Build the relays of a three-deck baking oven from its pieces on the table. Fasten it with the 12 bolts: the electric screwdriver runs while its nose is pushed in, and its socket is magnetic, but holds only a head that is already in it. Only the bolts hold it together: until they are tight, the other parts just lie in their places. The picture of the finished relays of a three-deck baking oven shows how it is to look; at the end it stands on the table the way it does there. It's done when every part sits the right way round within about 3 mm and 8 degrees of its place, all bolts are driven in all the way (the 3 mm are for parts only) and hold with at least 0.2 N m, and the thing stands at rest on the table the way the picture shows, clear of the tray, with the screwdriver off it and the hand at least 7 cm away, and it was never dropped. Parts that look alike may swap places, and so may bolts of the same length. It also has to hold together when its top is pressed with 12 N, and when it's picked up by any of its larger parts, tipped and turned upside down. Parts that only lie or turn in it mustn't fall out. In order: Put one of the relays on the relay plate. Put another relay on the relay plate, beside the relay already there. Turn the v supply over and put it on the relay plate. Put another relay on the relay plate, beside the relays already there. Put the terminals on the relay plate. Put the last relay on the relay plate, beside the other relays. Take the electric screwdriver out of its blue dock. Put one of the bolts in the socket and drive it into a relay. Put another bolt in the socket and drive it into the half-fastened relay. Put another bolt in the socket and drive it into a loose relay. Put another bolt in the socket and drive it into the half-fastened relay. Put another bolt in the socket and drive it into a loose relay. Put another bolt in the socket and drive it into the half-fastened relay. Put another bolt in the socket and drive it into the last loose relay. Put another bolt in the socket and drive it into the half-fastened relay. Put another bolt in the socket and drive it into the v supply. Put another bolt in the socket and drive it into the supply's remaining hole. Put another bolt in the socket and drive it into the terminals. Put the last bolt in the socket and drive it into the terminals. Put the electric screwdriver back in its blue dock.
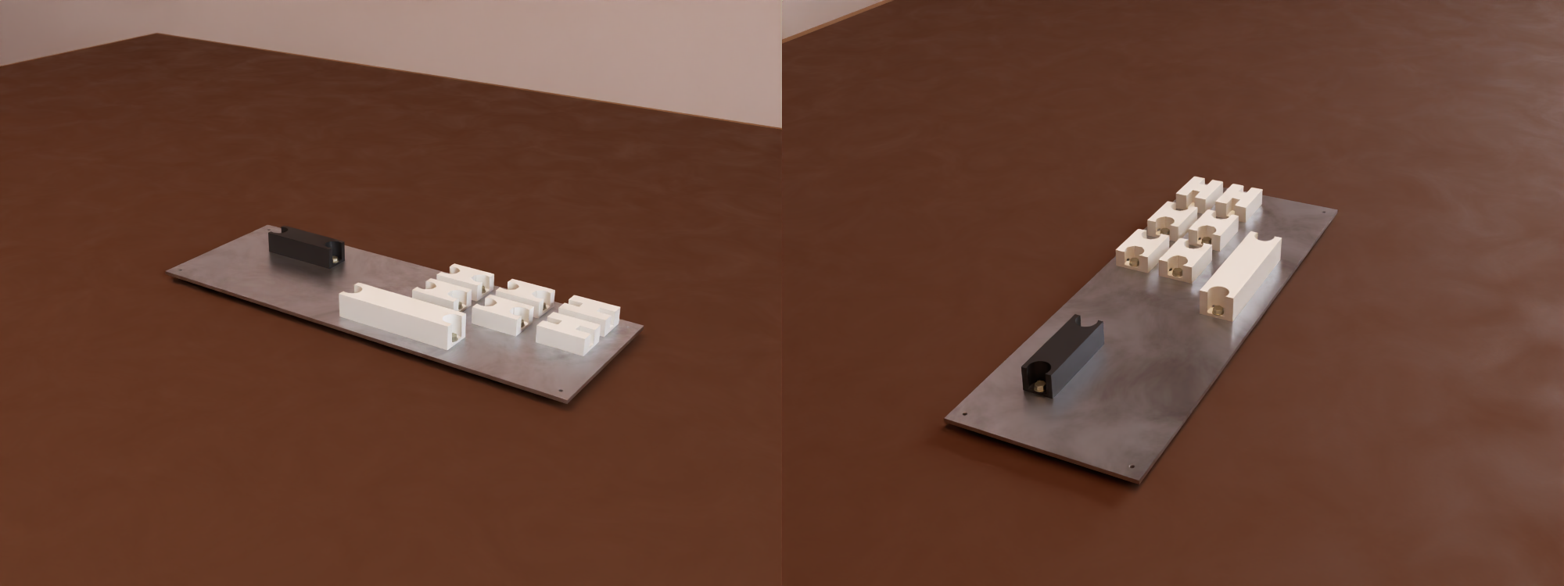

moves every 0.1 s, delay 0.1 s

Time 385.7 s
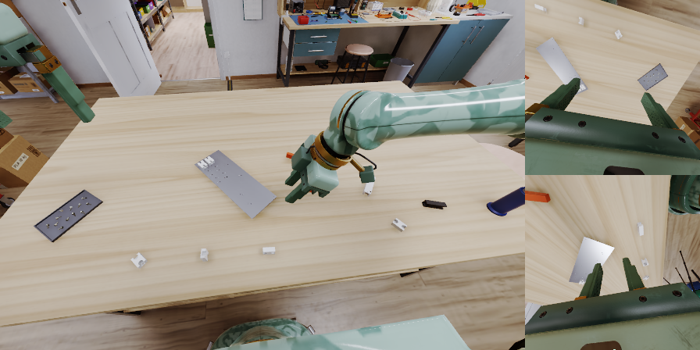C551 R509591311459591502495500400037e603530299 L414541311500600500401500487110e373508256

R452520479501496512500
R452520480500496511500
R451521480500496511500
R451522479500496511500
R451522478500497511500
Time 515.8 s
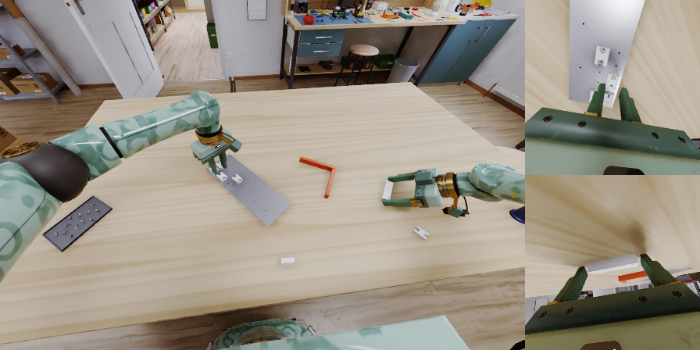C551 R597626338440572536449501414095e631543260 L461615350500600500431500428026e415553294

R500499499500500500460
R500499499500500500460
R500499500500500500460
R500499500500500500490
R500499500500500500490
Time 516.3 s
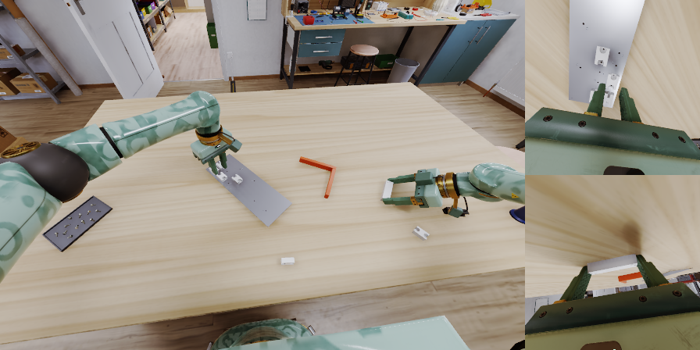C551 R597626338440572536449501414081e631543260 L461615350500600500431500428026e415553294

R500500499500500500490
R500499499
R500498499
R499495500
R499489500
R499482500
R499478500
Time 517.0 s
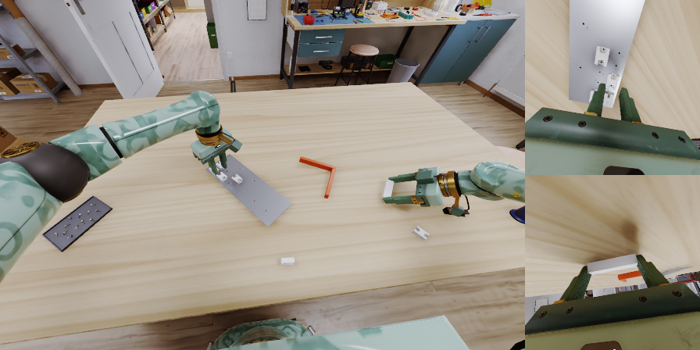C551 R597623337440572536449501414081e632542258 L461615350500600500431500428026e415553294

R499478500
R500485500
R500492499
hold
hold
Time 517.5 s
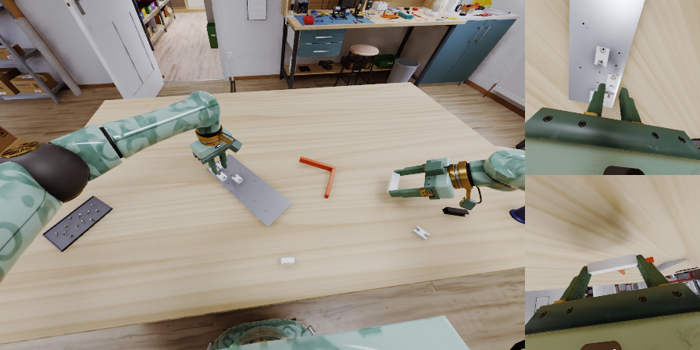C551 R597615338440572536449501414081e633540255 L461615350500600500431500428026e415553294

hold
hold
hold
R500499500
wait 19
R499499499499501501500 L498499499500501500500
R497499498497503501500 L496498497500503500500
R490500496491507503500 L491497493500508500500
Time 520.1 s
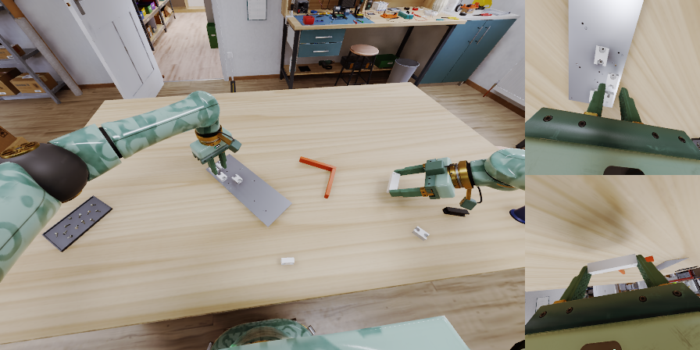C551 R597615338440572536448499415081e633540255 L460615350500600500430500429026e415553294

R483500495485511506500 L485495488500515500500
R475501492478517509500 L473491482500524500500
R470501490474521510500 L465487477500531500500
R468501488472522511500 L460484475499537500500
R469500488472522511500 L458483474499541500500
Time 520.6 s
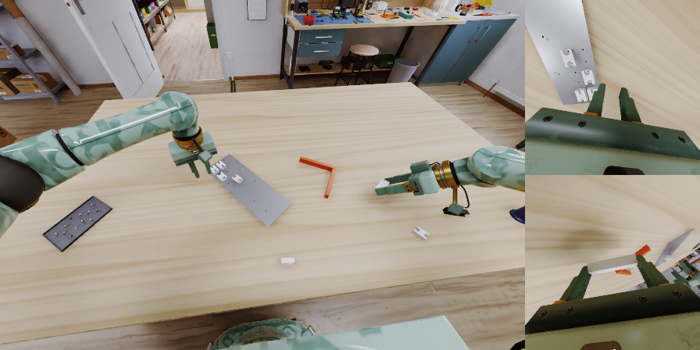C551 R583616333439575526427459445081e632541257 L446610340500600501405501469026e397552286

R471501489473521509500 L457483474499544500500
R472501490474520508500 L456483474499545501500
R475500490476519507500 L456483474499544501500
R477499489477518506500 L456482474499544500500
R478498488478517505500 L456485475499542500500
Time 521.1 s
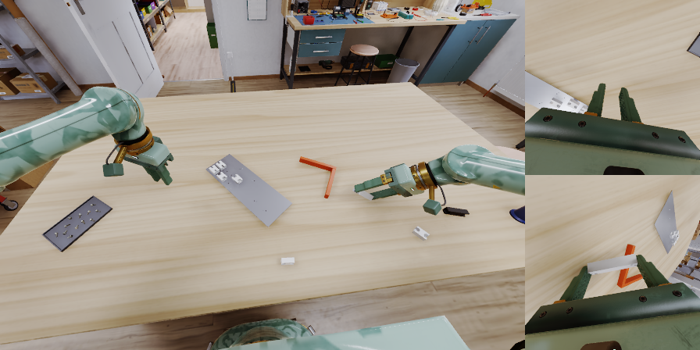C551 R569616328436575514424435499081e631542261 L423601326501600500412501548026e377550269

R478498488479517505500 L456489475500540501500
R478499487479517504500 L460493475499534501500
R477499486478518503500 L465496476499526501500
R477499486476519503500 L474499481499516500500
R477499485475520503500 L482501487500509500500
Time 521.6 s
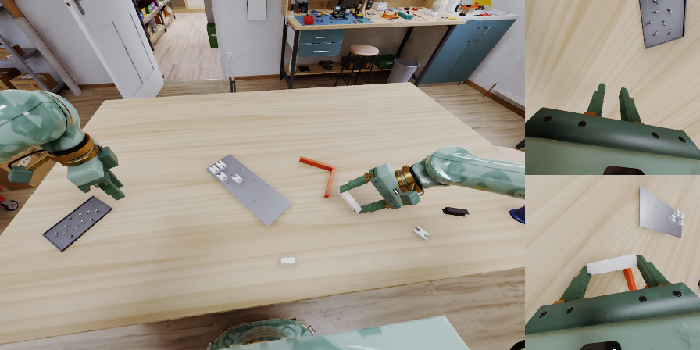C551 R558616321434575506434439544081e630542264 L404597314500600500449500586026e368549254

R476500484474521503500 L490501493500504500500
R475500483471523502500e495498511 L495501496
R475500482470524501500 Le500503499
R475501481470524501500e495499512
R480508482474520501500
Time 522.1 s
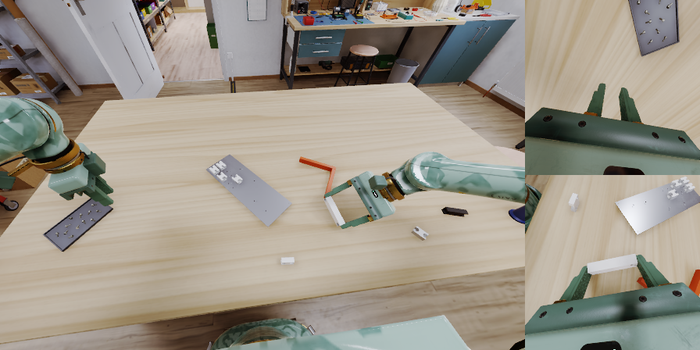C551 R544617311432573495469478593081e627542270 L401598311500600500454500589026e365549249

R485513485480516501500
R491517489487511500500
R495517495493506500500
R498514498
R499509499
